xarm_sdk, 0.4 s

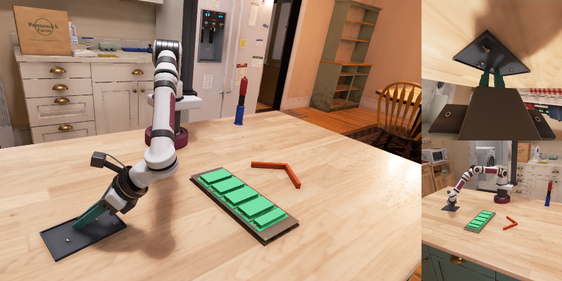R 348 -383 18, -42 -58 -70, 81 -59 0, 10. Camera 863 -447 431, -73 56 -39, 58 81 9
arm.set_servo_cartesian([348.4, -383.0, 17.8, -179.8, 45.7, 54.1])
arm.set_gripper_position(107)

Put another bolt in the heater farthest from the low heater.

arm.set_servo_cartesian([350.6, -380.7, 18.4, -179.8, 59.5, 54.1])
